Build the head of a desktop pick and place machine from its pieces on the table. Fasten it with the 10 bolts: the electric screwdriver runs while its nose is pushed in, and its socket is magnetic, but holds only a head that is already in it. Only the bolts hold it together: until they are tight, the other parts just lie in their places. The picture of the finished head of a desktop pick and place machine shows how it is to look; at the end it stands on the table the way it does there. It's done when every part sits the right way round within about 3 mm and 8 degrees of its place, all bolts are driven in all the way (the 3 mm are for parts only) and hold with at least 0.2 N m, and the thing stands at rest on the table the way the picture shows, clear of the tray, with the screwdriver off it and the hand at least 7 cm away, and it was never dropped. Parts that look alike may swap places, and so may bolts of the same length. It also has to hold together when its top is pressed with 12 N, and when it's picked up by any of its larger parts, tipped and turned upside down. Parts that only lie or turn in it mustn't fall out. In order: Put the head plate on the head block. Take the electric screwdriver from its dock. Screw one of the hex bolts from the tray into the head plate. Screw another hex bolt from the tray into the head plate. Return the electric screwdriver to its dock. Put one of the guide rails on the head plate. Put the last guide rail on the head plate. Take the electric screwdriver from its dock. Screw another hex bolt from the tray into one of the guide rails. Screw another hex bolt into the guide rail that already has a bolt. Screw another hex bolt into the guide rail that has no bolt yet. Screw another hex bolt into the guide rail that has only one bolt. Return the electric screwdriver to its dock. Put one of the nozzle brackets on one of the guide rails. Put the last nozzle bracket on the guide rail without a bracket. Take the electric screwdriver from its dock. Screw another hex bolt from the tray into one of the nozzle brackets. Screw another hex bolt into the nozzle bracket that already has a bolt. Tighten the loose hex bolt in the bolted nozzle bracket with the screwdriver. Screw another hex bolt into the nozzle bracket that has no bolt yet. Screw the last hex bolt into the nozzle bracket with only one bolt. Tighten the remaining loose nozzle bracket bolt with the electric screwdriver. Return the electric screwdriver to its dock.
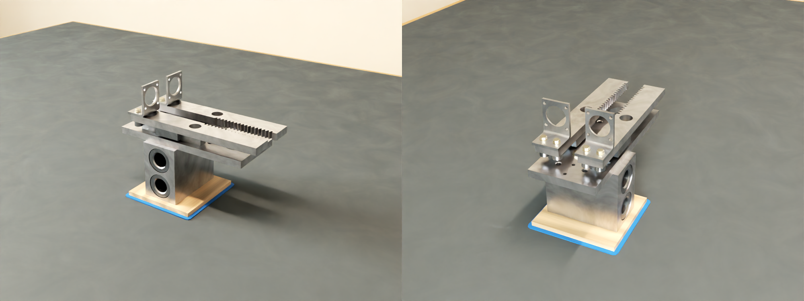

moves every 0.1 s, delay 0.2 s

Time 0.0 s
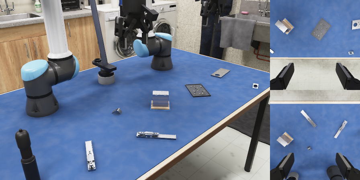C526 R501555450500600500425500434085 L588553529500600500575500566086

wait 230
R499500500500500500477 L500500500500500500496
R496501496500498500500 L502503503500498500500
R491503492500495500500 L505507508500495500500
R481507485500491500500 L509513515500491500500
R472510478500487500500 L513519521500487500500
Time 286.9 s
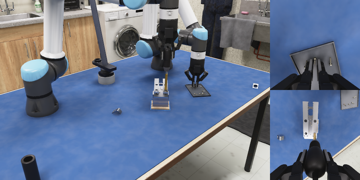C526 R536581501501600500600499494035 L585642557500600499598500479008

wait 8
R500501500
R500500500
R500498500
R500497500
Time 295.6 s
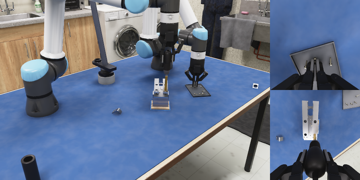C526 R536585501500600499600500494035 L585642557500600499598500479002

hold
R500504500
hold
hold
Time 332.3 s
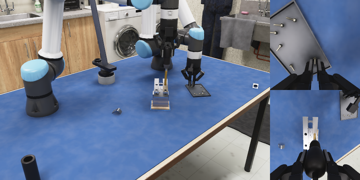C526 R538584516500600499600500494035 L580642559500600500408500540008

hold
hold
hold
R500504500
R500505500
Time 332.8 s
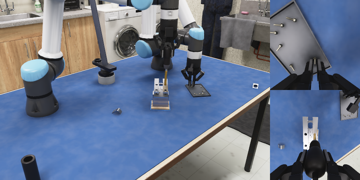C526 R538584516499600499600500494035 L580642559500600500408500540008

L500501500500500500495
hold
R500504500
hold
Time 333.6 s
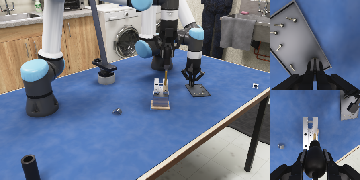C526 R538585516499600499600501494035 L580642558500600500408500540002

hold
hold
R500505500
hold
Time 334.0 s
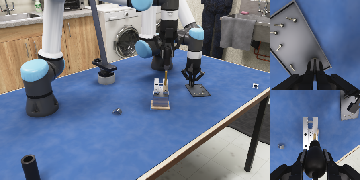C526 R538585516499600499600501494035 L580642558500600500408500540002

hold
hold
hold
R500505500
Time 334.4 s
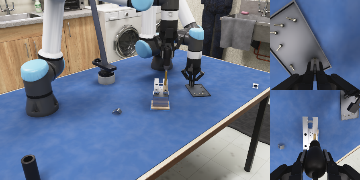C526 R538585516499600499600501494035 L580642559500600500408500540002

hold
L500499500
L500496500
L500490500
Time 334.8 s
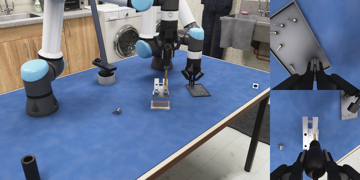C526 R538585516499600499600501494035 L580642559500600500408500540002

L500486499500501501500
R500505500 L500484497498502503500
L500484495497504505500
L500485492495506508500
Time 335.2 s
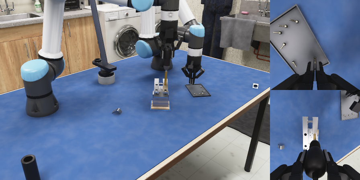C526 R538585516499600499600501494035 L580636558498600498409499541002

L501487489494508511500
L501488487493509512500
L501488487493509512500
L501489488493509512500
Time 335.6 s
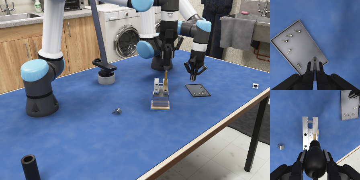C526 R538585516499600499600501494035 L580630554483598491415490552002

L501489487492510513500
L501489487492510513500
R500505500 L501489488493509513500
L501489488493509513500
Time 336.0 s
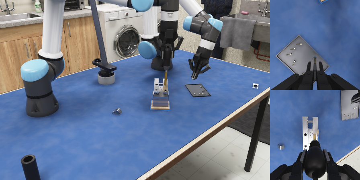C526 R538585516499600499600501494035 L581625548464592484426482565002

L501489488492509513500
L501489488492509513500
L501489488493510513500
L500489488493510513500
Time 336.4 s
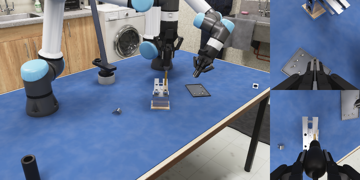C526 R538586516499600499600501494035 L581620543445581480440478577002

R500505499 L500489488493510513500
L501489488493509512500
L501489487493509513500
L501489488493510513500
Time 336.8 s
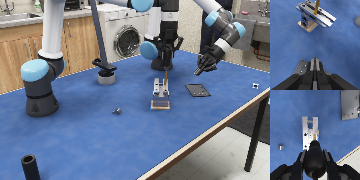C526 R538586515499600500600501494035 L581615537429568482456478587002

R500504500 L501489489492510513500
L500489489492510513500
R500505500 L500489488493510513500
L501488488493510513500
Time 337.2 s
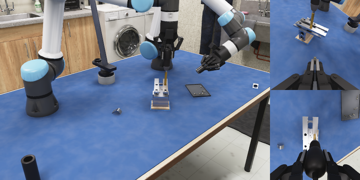C526 R538586516499600499600501494035 L582609532416552486473482595002

L502488488493510514500
L501489488493509514500
L501489488493510513500
L500489489493510512500
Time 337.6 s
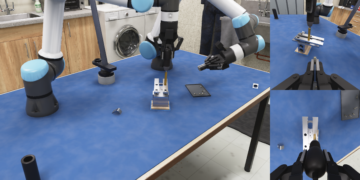C526 R538586516499600499600501494035 L582604527406534494490489599002

L500490490494509513500
L497493492495507511500
L494496495496505508500
L492499498498503504500
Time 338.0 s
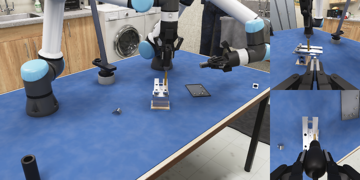C526 R538586516499600499600501494035 L582600523402518504503498600002

L491501500500502502500
L492501501500501501500
L495501501
hold
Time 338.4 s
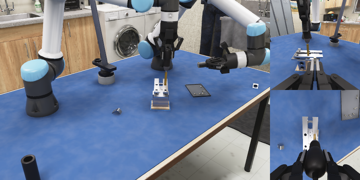C526 R538586516499600499600501494035 L578599522401514507507500600002

hold
hold
hold
hold
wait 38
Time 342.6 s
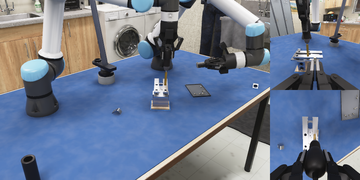C526 R538586516499600499600501494035 L578599522401514507507500600002

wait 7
R500503500
R500502500
R500496500
R500490500
R500483500
R501477500
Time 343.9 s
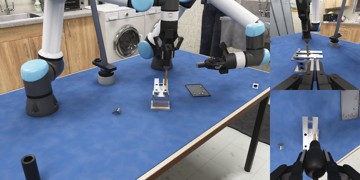C526 R538584516499600499600501494035 L578599522401514507507500600002

R505474501
R512475502
R521475504
R528475505
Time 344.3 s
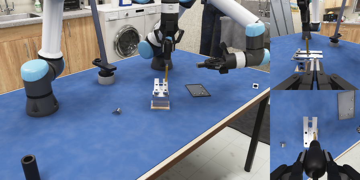C526 R540575516500600499600500494035 L578599522401514507507500600002

R533474505
R534474505
R535474506501500499500
R535474507
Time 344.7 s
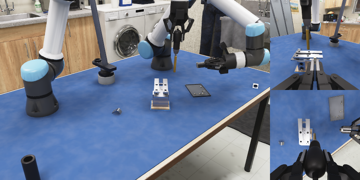C526 R552564518499600499600501494035 L578599522401515507507500600002

R534476506
R533477505
R528482504
R521489504
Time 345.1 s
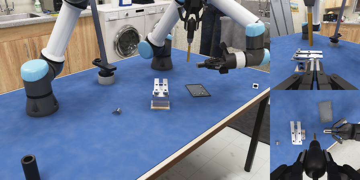C526 R567552521500600499600500494035 L578599522401515507507500600002

R512497502
R505504501
R502505500
R500504500
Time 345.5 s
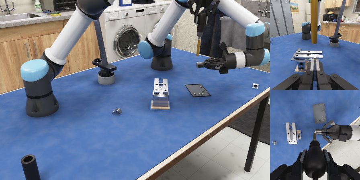C526 R575549522500600499600500494035 L578599522401515507507500600002

hold
R500499500
hold
hold
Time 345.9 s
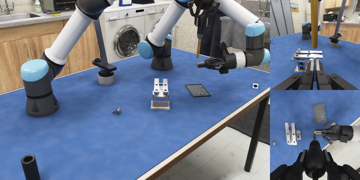C526 R575550522500600500600500494035 L578599522401514507507500600002

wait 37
R500499501
R500499502499500500500
R500502501
R500505500
R500506500
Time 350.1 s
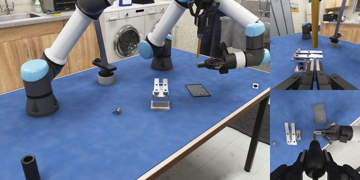C526 R575551523500600499600500494035 L578599522401514507507500600002

R500506500
R500507500
R500508500
R500507500
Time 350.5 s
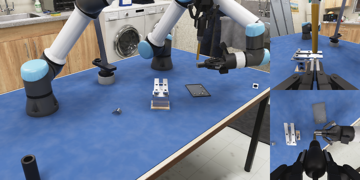C526 R575554522500600499600500494035 L578599522401514507507500600002

R500505500
R499504500
R500504500
R500506500
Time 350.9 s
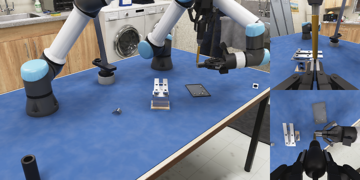C526 R575557522501600499600499494035 L578600522401515507507500600002

R500507500
R500505500
hold
R500502500
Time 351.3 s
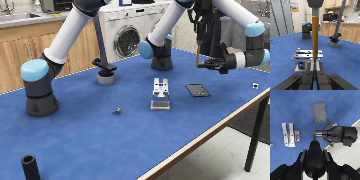C526 R575558522501600499600499494035 L578600522401515507507500600002

R500501500
hold
hold
hold
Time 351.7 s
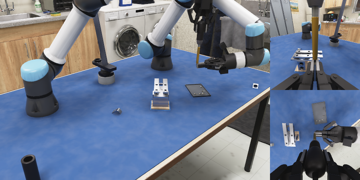C526 R575557522501600499600499494035 L578600522401515507507500600002

hold
hold
hold
hold
hold
hold
hold
hold
hold
hold
hold
hold
hold
hold
hold
hold
hold
R500502500
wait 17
L500499500500500501506
hold
L500499500500500500500
hold
hold
